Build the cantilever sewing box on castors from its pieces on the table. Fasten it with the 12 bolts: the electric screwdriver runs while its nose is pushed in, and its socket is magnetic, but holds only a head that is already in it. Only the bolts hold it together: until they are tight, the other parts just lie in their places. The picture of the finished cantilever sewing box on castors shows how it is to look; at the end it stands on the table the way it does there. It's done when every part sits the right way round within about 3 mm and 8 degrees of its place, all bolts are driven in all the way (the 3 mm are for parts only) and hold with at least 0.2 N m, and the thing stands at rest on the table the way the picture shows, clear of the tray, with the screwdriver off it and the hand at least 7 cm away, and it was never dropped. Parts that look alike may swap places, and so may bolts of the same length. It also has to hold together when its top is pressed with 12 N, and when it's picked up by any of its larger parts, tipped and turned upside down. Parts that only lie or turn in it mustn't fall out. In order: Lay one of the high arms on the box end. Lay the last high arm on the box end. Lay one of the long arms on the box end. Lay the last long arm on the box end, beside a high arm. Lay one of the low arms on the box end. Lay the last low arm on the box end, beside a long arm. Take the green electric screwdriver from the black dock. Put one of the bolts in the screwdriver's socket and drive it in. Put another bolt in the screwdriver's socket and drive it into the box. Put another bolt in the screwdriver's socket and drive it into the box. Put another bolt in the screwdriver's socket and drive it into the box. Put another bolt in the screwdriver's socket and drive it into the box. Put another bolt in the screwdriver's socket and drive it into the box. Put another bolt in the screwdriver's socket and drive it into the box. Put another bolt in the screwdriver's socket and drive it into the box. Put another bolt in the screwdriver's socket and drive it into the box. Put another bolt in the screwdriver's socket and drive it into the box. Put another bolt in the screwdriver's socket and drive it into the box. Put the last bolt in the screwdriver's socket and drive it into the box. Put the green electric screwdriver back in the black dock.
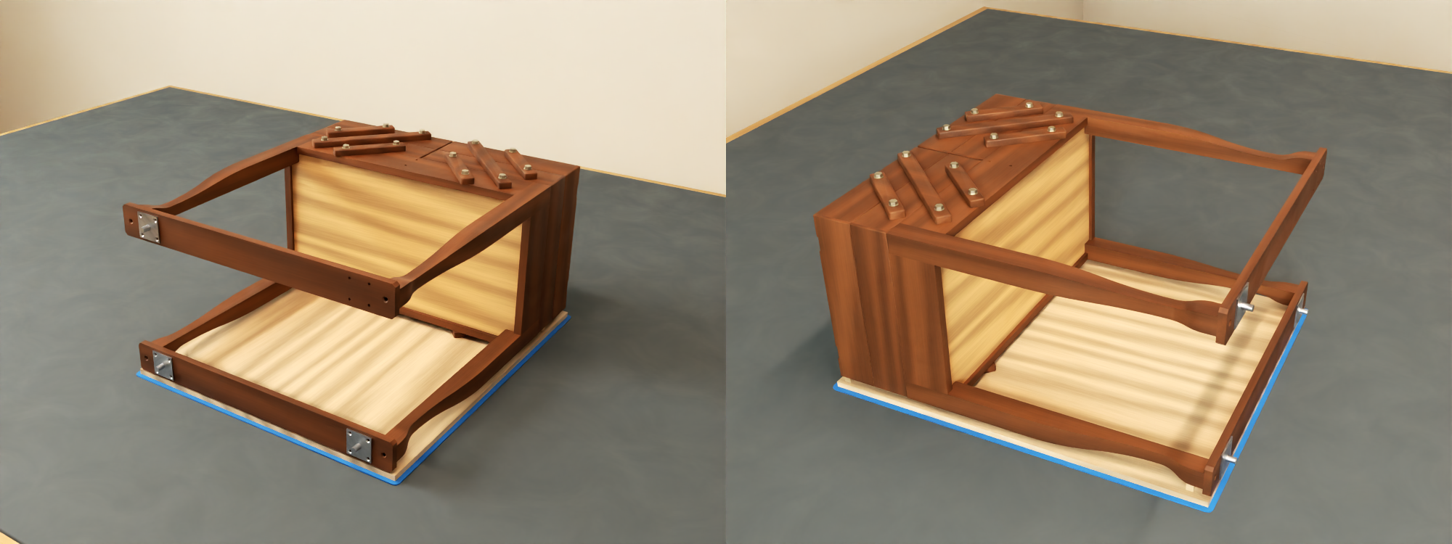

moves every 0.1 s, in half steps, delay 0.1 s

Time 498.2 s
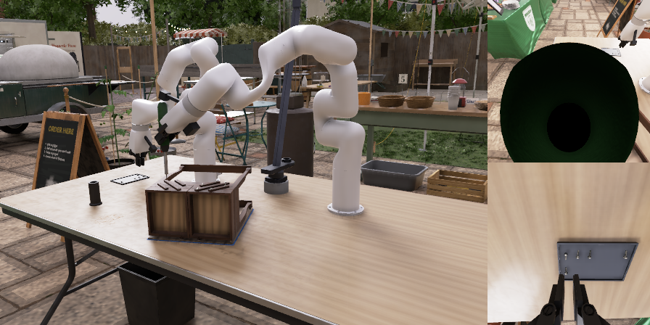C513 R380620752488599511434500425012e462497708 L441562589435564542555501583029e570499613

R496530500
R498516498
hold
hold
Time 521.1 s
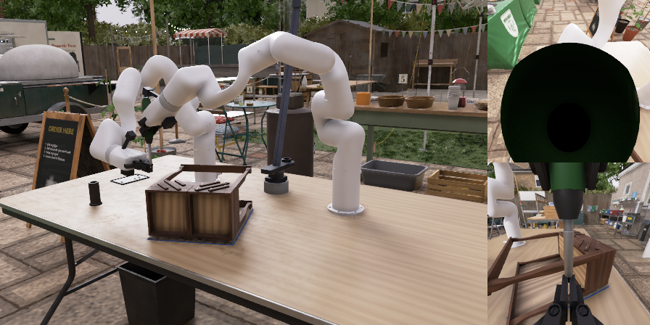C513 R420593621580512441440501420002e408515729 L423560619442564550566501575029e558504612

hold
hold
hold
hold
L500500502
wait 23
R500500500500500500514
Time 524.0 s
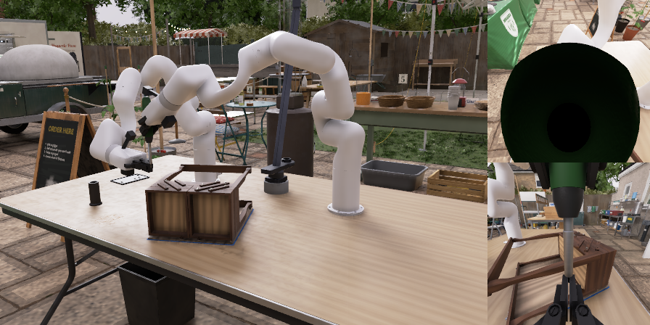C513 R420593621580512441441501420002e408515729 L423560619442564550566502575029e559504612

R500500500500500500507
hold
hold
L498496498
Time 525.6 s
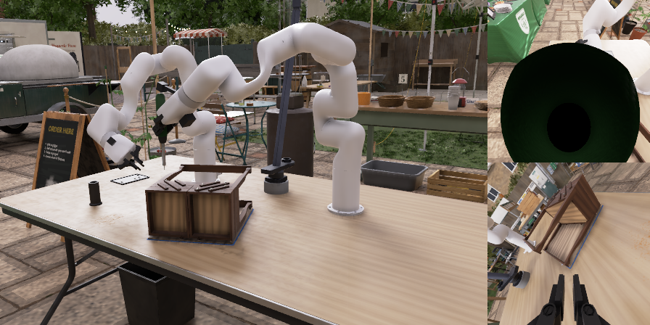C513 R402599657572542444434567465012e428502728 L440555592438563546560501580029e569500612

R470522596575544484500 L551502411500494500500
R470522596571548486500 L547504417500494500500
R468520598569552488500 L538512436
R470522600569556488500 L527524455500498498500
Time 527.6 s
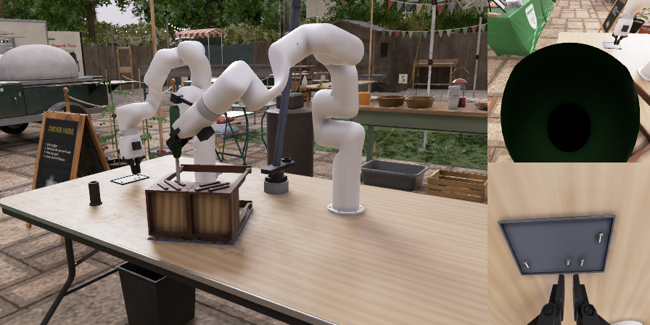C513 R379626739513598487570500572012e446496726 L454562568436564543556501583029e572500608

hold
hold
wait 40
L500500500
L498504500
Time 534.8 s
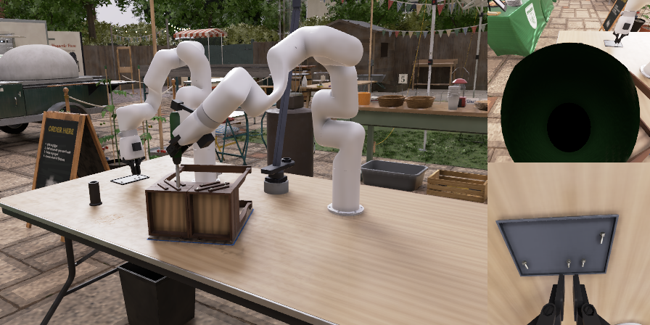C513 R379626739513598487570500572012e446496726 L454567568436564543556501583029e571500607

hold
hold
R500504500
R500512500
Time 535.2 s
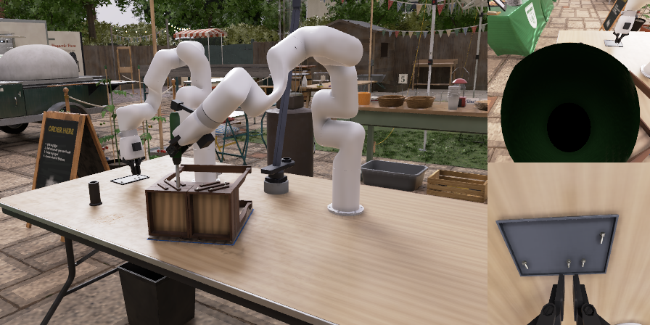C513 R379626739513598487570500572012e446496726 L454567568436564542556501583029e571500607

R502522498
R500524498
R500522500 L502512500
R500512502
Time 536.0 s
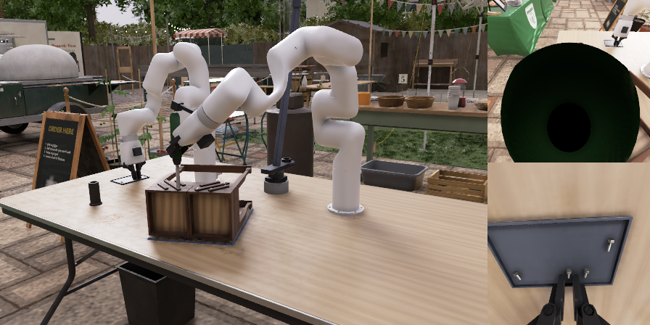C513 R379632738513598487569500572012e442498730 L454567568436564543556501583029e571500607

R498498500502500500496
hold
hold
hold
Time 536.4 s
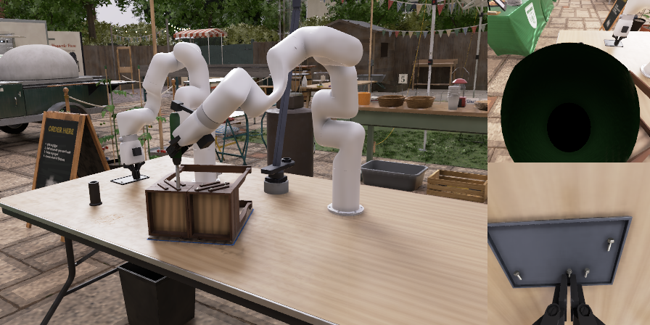C513 R379631738513598488569500572004e442497730 L454567568436564542556501583029e571500607

R498500502
R496500506
R493502510500500502500 L500512500
R491502510504500506500
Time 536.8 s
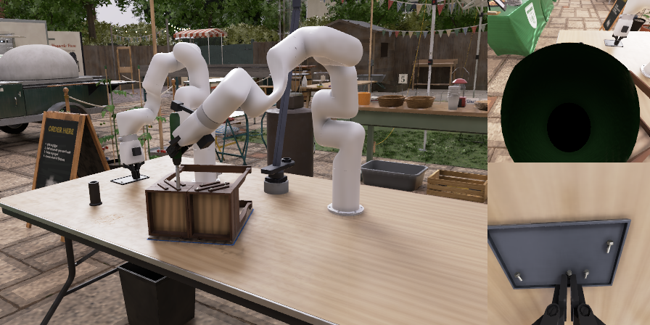C513 R378631739513598488569500572005e442498731 L454567568436564542556501583029e571500607

R494502506509500511500
R496502502517500517500
R498504502517500517500 L502510502
R498504500511500511500
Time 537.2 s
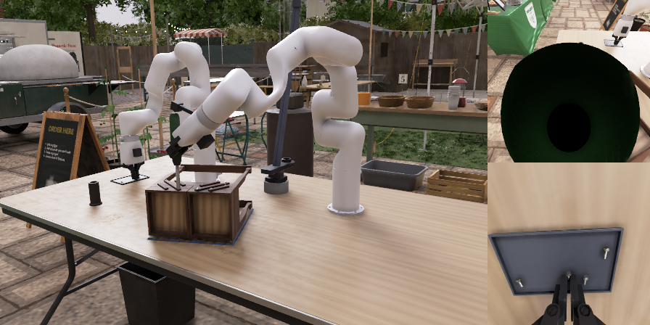C513 R377632740504600496570500572005e443497729 L454567568436564543556501583029e571500607

R498504502 L502512502
R498504502 L500512502502500500500
R498504504500500500495
hold
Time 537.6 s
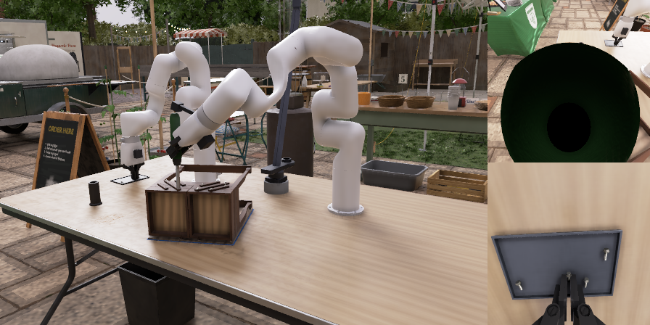C513 R376632741501600499569500572005e444497728 L454568568435564542556501583029e571500607

R498502504
hold
L500512502
R500502502
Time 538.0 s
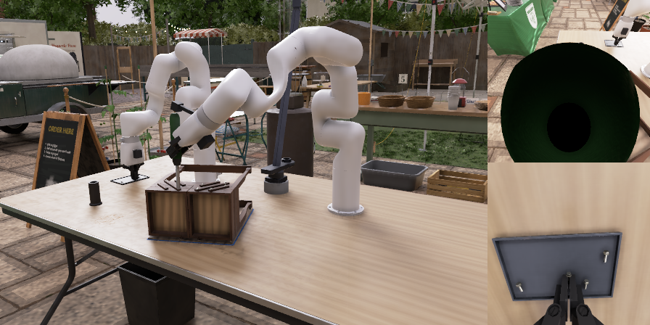C513 R376633741501600499569500572002e444497728 L454568568435564542556501583029e571500607

hold
hold
hold
hold
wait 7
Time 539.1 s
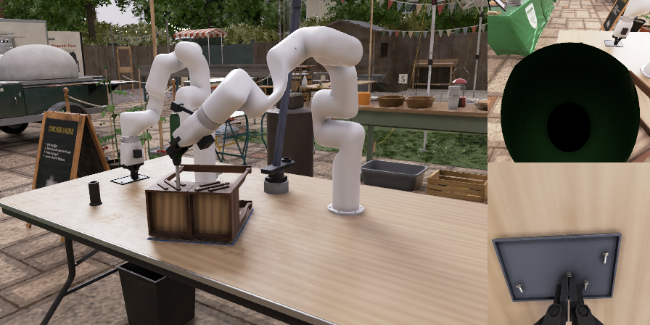C513 R376633741501600499569500572002e443497728 L454568567436564543556501583029e571500607

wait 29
R502500500 L502508502
R502488500 L502498502
R502474496498498500500 L502484502500500500500
R501456488498490498500 L498470506
R508452474494480494500 L493452514
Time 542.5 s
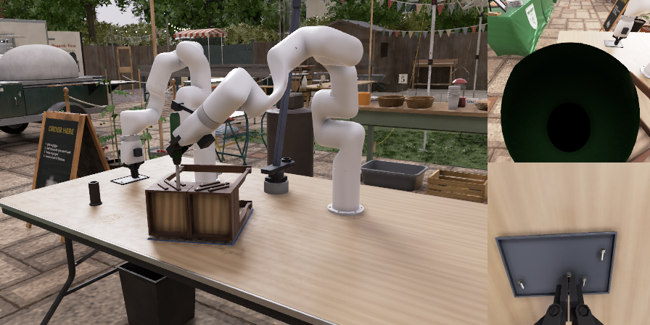C513 R376630741501600499569500572002e446496726 L454567568435563542556501583029e571500608

R513456453487462489500 L478450535500502500500
R522470429479446483500 L467470558500504500500
R527476411473430480500 L451478581500508500500
R530476404467422482500 L445478587500506500500
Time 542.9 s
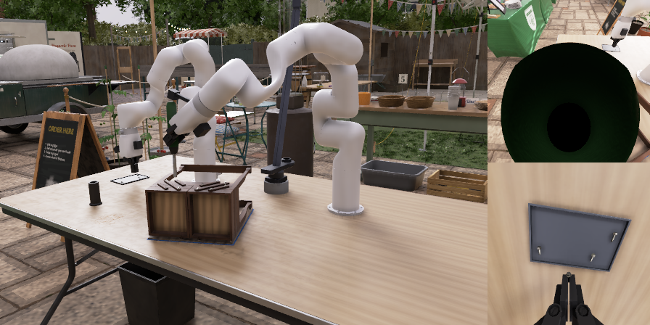C513 R379622732509599492549503587002e453496719 L450559574436563544557501582029e572499610

R534474398459418484500 L442480595500506500500
R534474400455422485500 L444484599500506502500
R534476400451424489500 L442480595500506502500
R534476400448426491500 L442484593500508500500
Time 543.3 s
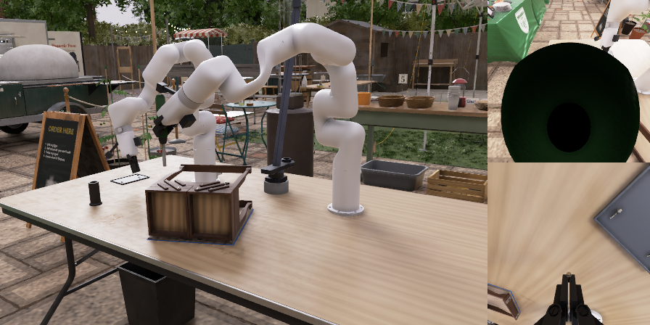C513 R386617713528593477497524597002e452496719 L438555593438563547561501579029e569500612

R534476398444428495500 L442484593500508500500
R532472398440430498500 L447482585500506502500
R534472396434432500500 L458490570
R534472396432436502500 L471502548500502500500
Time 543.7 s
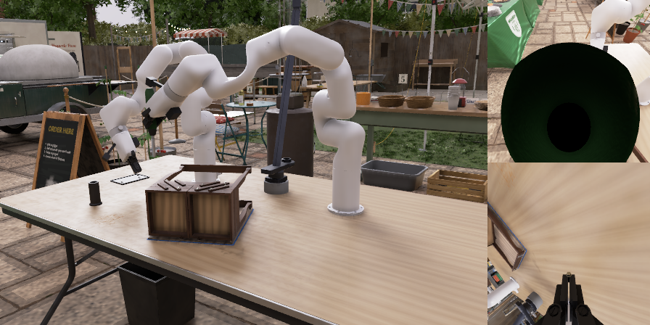C513 R392612692547581464454557568002e447496721 L427552612441563550565501576029e563502613

R534474396430442504500e447512519 L485514525
R530474400427446508500 L496520508
R532472400423450510500 L500516500
R532472398421454511500
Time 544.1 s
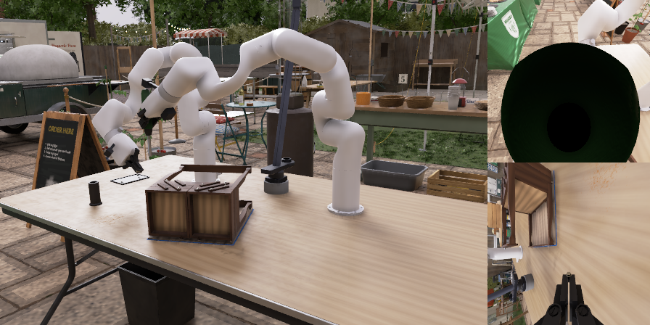C513 R399607671562562453434574510002e437498724 L423554619442564550566501575029e560503613

R532474402421460513500
R532472400417464515500e428534526
R530472404417470515500
R530474402417474517500
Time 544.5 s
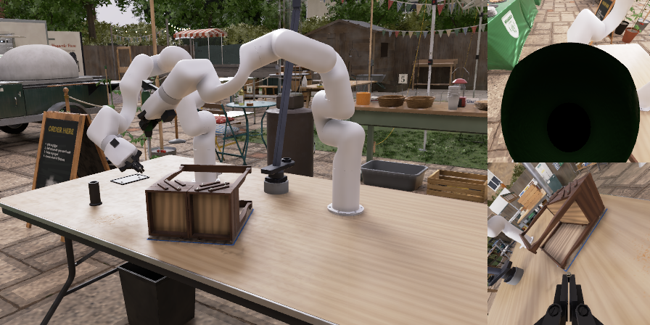C513 R404602653573542446433560457002e424504728 L423555619441564550566501575029e559503613

R531474408425482516500
R533476418435488514500
R540478432453494509500
R547482443472496506500
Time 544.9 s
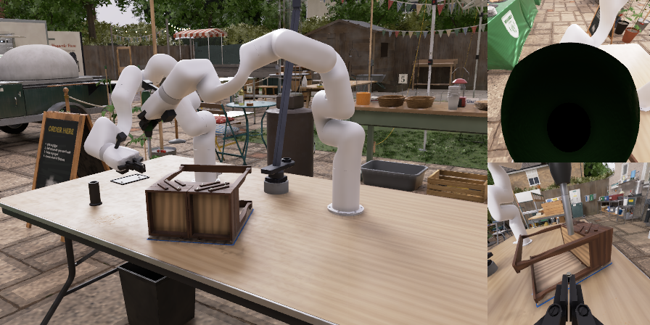C513 R411596631579517442439512421002e410513731 L423555619441564550566501575029e559503613

R538488462
R527494478
R513498491
hold
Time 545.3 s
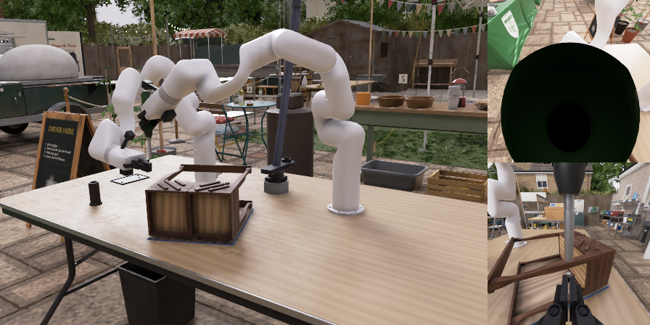C513 R419593622580512441441500419002e408515729 L423555619442564550566501575029e559503613

R500500500
hold
hold
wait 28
L500506500
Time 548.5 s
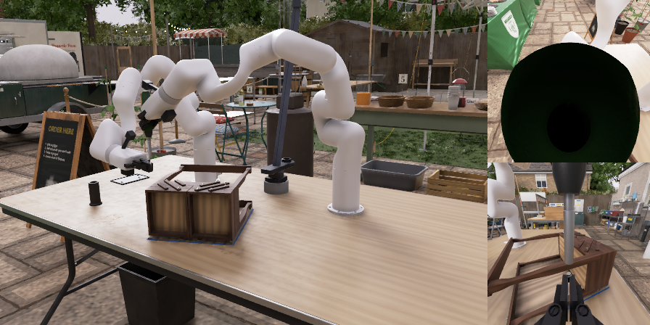C513 R420593622580512441441501419002e409514729 L423555619441564550566501575029e559503613

L500514500
L500520502
L500516502
L500510502
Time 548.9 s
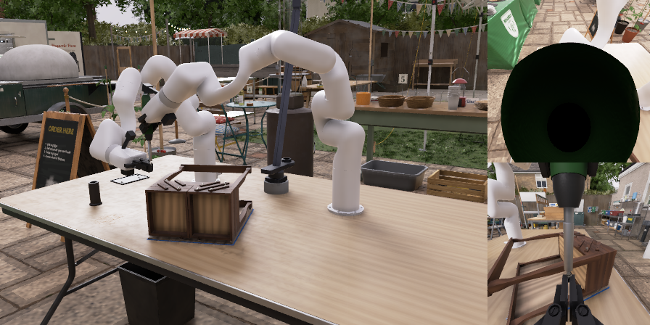C513 R420593622580512441441501419002e409514729 L423558619442563551566501575029e559504612

L500508500
L500506500
hold
hold
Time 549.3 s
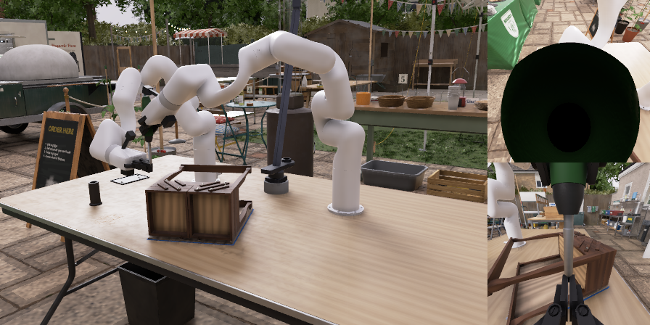C513 R420593622580512441441501420002e409514729 L422560619441563550566501575029e559504612

hold
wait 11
L500506502
L500508502
L500512502
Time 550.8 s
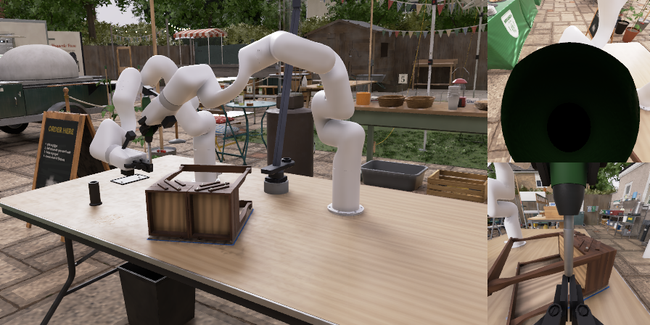C513 R420593622580512441441501419002e409514729 L423560619441563550566501575029e559504612

L500514502
hold
R502496500498500498500 L500508502
L500500502
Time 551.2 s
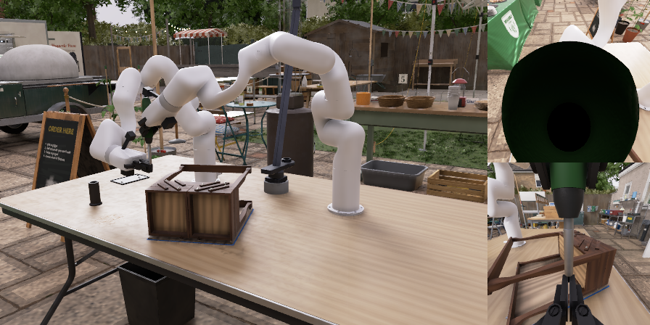C513 R419594622580512441441501420002e409514729 L422561619441563550566501575029e558504612

L498494502
R500496500 L500496502
hold
hold
hold
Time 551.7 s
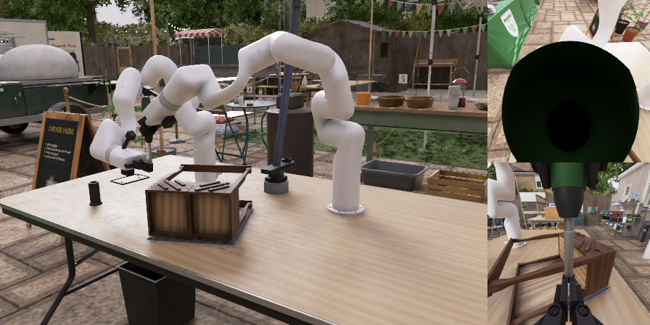C513 R420593622580511441441501420002e409514729 L422560619441564550566501575029e559504612

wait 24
R500500498500500500514
R500500498500500500507
hold
hold
hold
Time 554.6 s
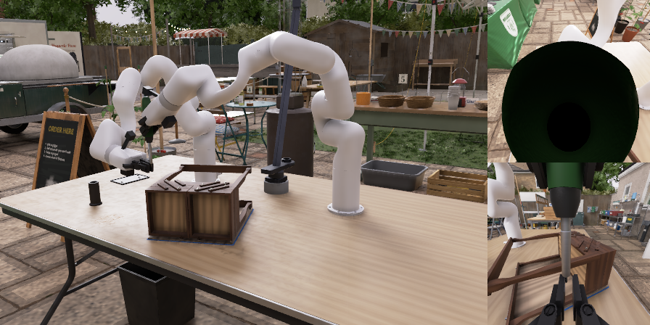C513 R419593621580512441440500420014e408515729 L423560620442564551566500575029e558504612

L498498498500500502500
R498498504 L498494498
R487500509 L498484500
R473502520502502500503 L502472494
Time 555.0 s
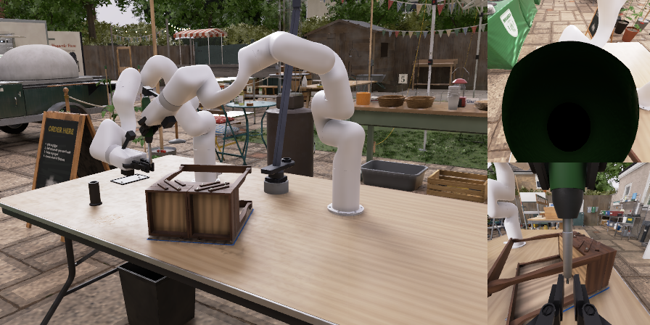C513 R420593622580511441441501419013e408515729 L422560620442564551566501575029e558504612

R456502537508502498500 L507466480500498502500
R451504557522504495500 L517476457500496500500
R453512577543508488500 L528490430500494500500
R467518586561512482496 L535496412500492500500
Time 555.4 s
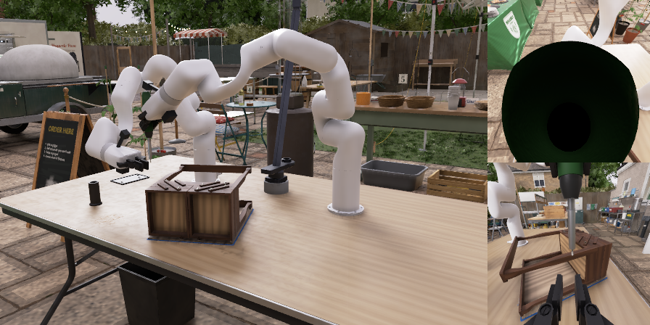C513 R412593629579515440439507421016e411513731 L424555616441563550565501576029e560503612

R474520595575518478500 L538500402500490500500
R474522599579522479500 L540502404500492500500
R476522603581528479500 L540502400500490500500
R476522601579532479500 L535504410500492500500
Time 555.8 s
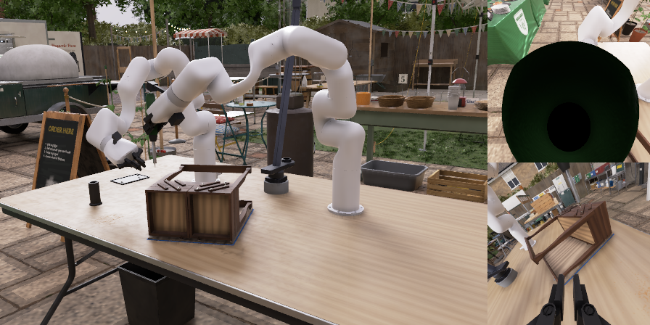C513 R406597649575533443434551444012e424504729 L432555597438563546560501580029e565501611

R474522601579538481500 L528518434500494500500
R474522601575540482500 L517524457500496500500
R472522605575546484500 L507530478
R476522603573550484500 L502522492
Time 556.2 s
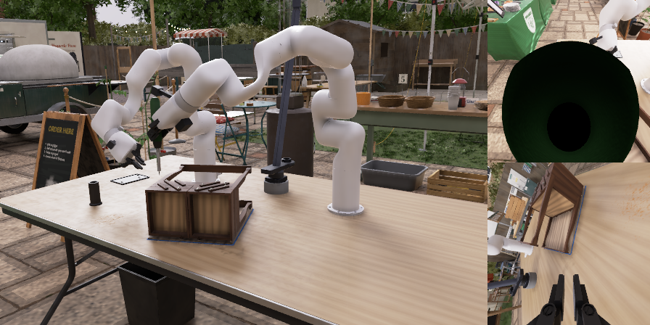C513 R401601670566554448436577499012e437498725 L437558582435563543556501583029e566502608

R474522603571554486500 L502512500
R474522603567556490500
R472522603565560492500 L500498500
R472520599560562494500
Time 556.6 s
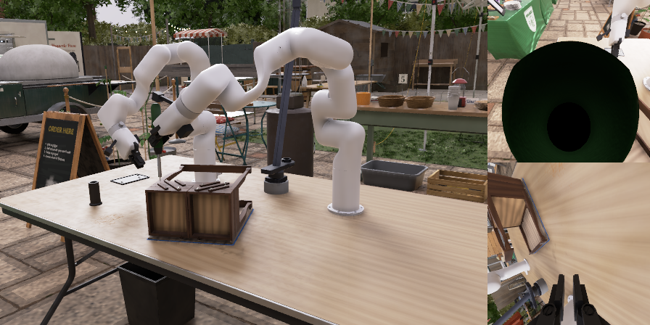C513 R396605689556570455453571552012e447496722 L438562581435563543556501583029e566502608

R472520603558566495500
R474520601556568497500e525498479
R474520603554572499500
R474520599548572503500
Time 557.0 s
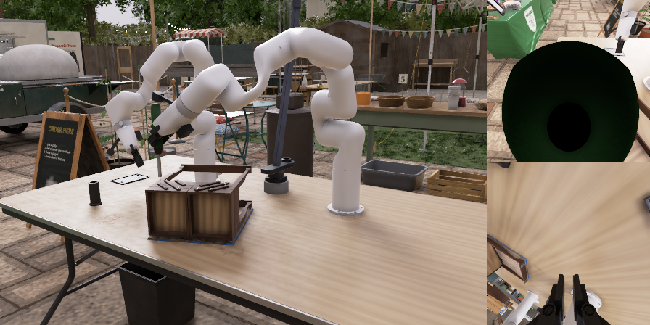C513 R390609712539586467497537593012e452496719 L438562581435563543556501583029e566502608

R474522603546576507500
R476524597540574508500
R477524585534566508500
R482530565526552508500
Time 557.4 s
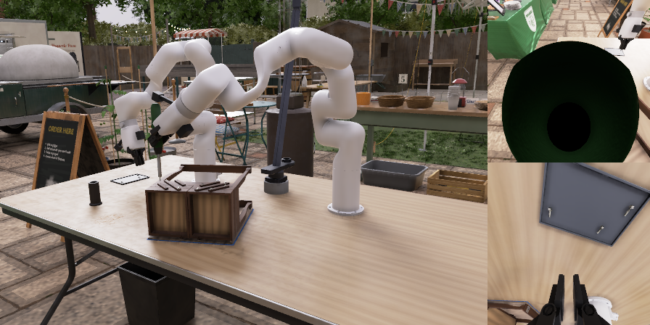C513 R385614732522595480546508588012e455496717 L438562581435563543556501583029e566502608

R487544545518536507500
R493552524510520505500
R496546508
R498532500
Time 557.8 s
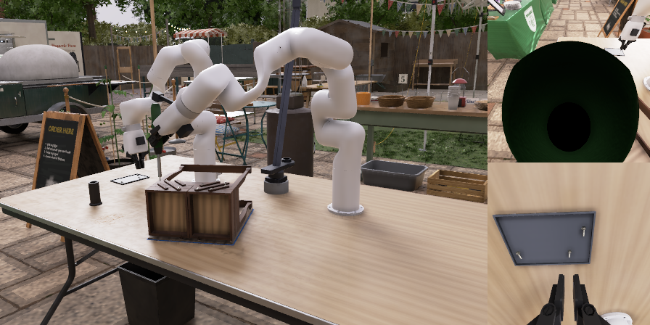C513 R383620742514598487568500573012e450496722 L438562581435563543556501583029e566502608

R500516498500500502500
hold
hold
hold
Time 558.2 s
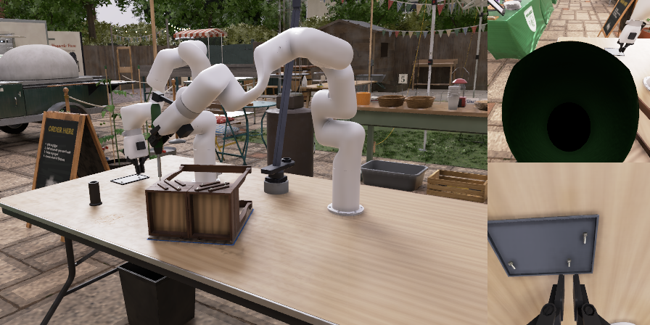C513 R383626743513598487570500571012e448496725 L438562581435563543556501583029e566502608

R500500500
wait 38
L500502500
L500506500
L500510500
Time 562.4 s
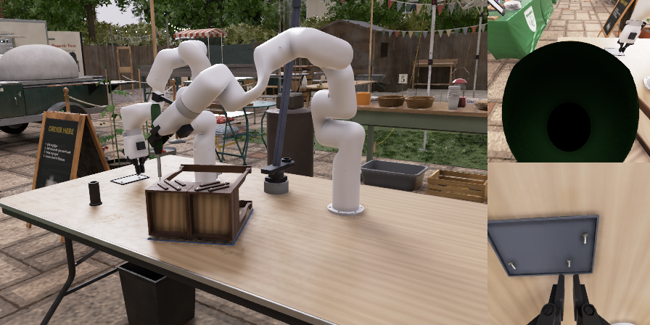C513 R382626743513598487570500572012e448496725 L438562581435563543556501583029e566502608

L500510500
L500508498
L500508498
L502510500
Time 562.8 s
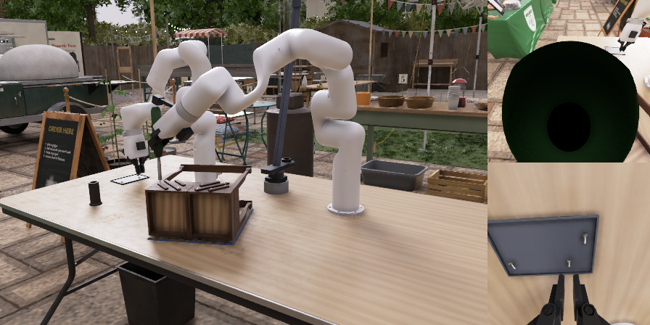C513 R382626743513598487570500572012e448496725 L438564581435563543556501583029e565502607

L502510500
L500508500
L500510500
L502512500
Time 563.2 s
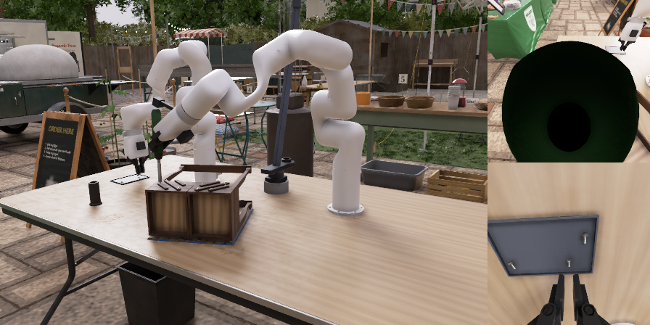C513 R382626743513598487570500572012e448496725 L438566581435563543556501583029e565502607

L502512500
L502512500
hold
hold
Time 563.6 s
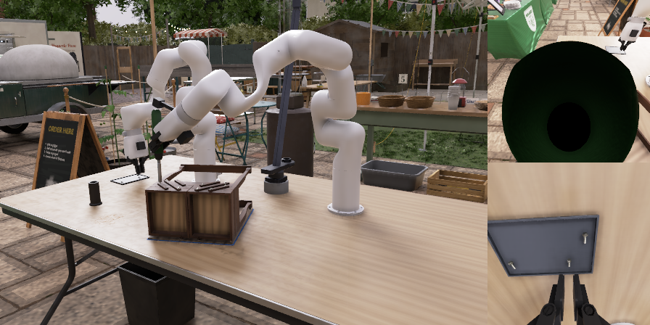C513 R382626743513598487570500572012e448496725 L438566581435563543556501583029e565502607

L502514500
hold
hold
hold
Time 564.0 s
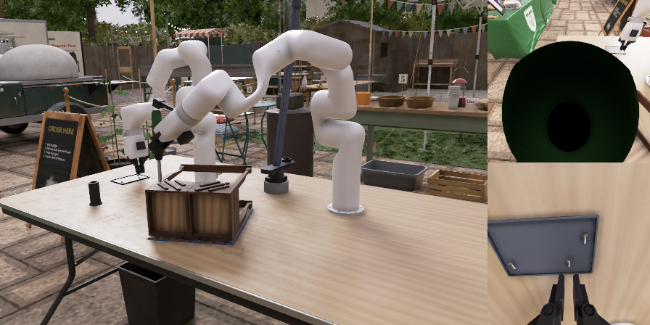C513 R382626743513598487570500572012e448496725 L438566581435563543556501583029e565502607

hold
hold
hold
hold
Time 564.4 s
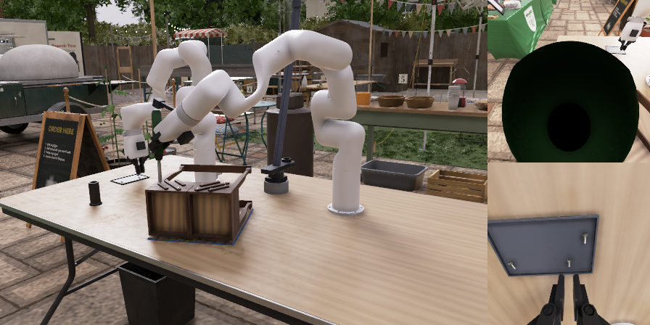C513 R382626743513598487570500572012e448496725 L438566581435563543556501583029e565502607

hold
hold
L500514500
hold
